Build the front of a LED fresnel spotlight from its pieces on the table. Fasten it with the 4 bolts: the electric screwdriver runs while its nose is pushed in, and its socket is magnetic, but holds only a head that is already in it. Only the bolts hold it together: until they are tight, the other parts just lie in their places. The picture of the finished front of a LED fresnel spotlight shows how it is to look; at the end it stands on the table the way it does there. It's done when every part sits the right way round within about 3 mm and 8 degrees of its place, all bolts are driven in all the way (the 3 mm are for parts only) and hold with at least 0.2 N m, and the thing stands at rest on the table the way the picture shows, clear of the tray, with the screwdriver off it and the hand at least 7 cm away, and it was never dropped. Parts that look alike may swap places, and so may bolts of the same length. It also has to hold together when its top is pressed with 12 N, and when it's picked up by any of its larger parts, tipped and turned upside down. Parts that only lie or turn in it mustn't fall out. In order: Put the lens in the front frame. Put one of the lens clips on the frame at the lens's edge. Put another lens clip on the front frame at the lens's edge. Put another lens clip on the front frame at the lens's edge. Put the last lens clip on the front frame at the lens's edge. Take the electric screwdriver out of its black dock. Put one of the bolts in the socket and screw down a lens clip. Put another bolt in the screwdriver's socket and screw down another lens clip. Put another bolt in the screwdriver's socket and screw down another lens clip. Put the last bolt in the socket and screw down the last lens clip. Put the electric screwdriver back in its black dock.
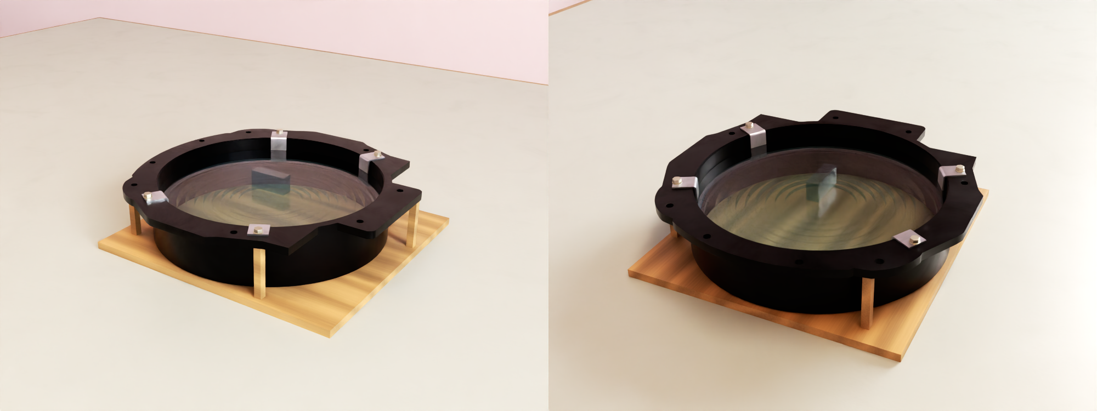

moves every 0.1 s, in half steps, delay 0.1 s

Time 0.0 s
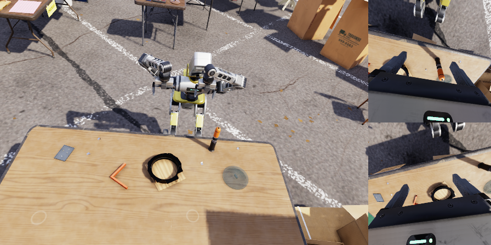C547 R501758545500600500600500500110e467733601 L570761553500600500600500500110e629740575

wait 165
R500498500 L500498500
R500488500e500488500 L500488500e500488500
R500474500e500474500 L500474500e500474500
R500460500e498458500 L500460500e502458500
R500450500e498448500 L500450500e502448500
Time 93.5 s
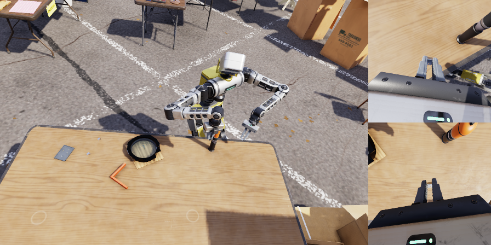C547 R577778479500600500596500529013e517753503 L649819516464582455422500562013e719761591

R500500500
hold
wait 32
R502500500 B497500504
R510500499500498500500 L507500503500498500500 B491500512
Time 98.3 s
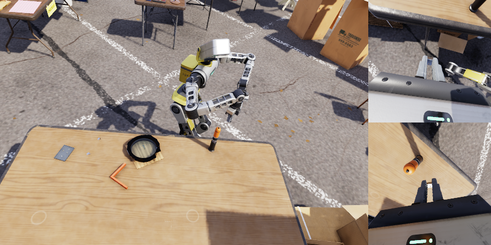C547 R614777521500600499561501579013e549749506 L651819593497582442400500506013e671762693

R495498496501502498500 L499496493500502500500 B446496572
R486502491501504498500 L495500487500504500500 B450497566
R481502485502504501500 L496500482500506500500 B456498558
R478500482502506501500 L495502478500506500500 B462498550
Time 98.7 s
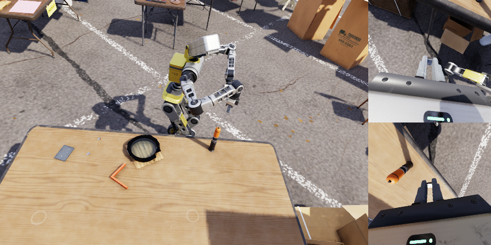C547 R614777542501600500544500590013e553749514 L635819620509582443401500485013e634761722

R477500477500508500500 L495502472500506500500 B470499540
R474502474500508500500 L496500468500508500500 B478499530
R471502472500508500500 L496500466502510501500 B486500519
R469500472500510500500 L495502465502510501500 B493500508
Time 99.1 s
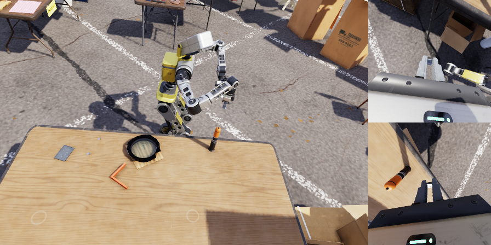C547 R609777549500600500537500593013e550751517 L624819628513582444403500477013e613761730

R468500473500510500500 L494500466500510500500 B495500501
R474500478500508503500 L495500475500508500500 B489500499
R483500486 L494500485 B480500500
R489498494500502500500 L495498493 B470500501
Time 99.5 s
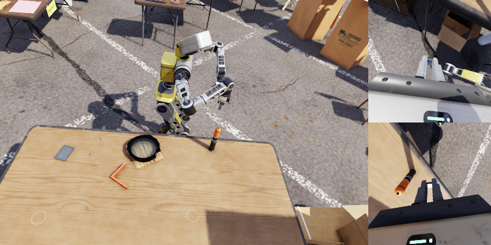C547 R600777545500600500542500591013e541753516 L620819623509582444401499483013e611762726

L498498499498500499500 B462500501
R497500500 B455500500
R497500500 L498500499 B449500500
B443500500
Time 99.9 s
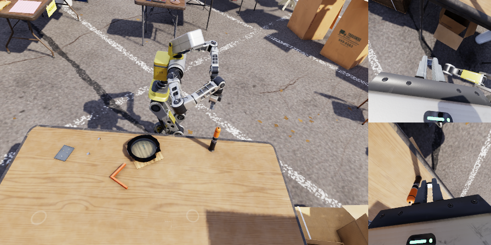C547 R586777546500600500542500591013e525753517 L607819624509582443401500484013e596762726

B438500501
L499498502 B434500501
B431500501
Le501492498 B429500500
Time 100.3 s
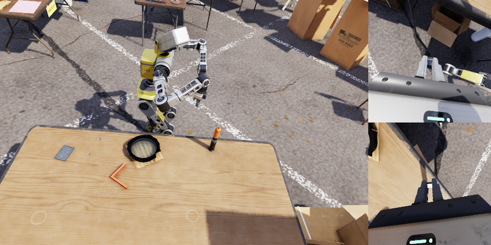C547 R558777549500600500542500591013e500753520 L578819626510582443401500483013e570762729

Re496494499 B428500500
Le501496498 B428500500
Re496492499 L500500500 B429500501
Le500506500 B431500501
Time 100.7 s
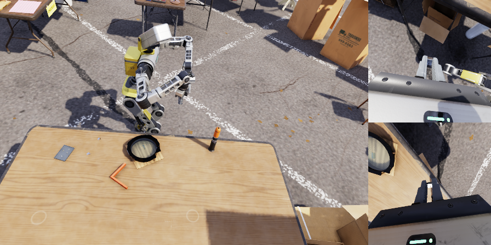C547 R528777551500600500542500591013e469753523 L548819629510582443401500483013e540760731

R500498500e496492499 B435500500
B439500500
B443500500
B449500500
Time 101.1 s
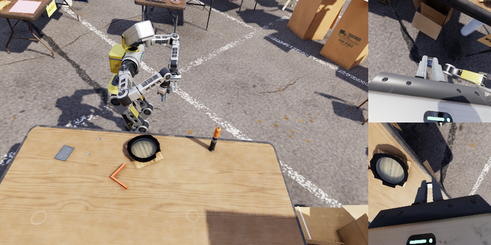C547 R503777554500600500542500591013e441752525 L523819631510582443401500483013e512760734

B456500500
B463500501
B470500501
B479500500
